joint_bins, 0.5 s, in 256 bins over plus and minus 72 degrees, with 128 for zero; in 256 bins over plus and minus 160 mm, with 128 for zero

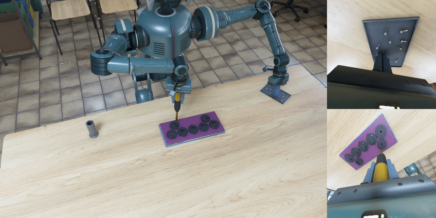R joints 110 26 -102 112 -73 80 -73, 378 -51 189, 0 1 -100, -42 -91 -1, 30. L joints 39 99 -70 98 89 -43 12, 356 570 17, 28 5 -96, -17 98 0, 2. Torso joints 328. Base. Camera 1074 -352 1031, -61 20 -77, 31 95 1

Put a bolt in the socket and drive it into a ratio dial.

128 127 127 128 127 128 128 0 128 128 128 128 128 128 128 0 128 128 128 128
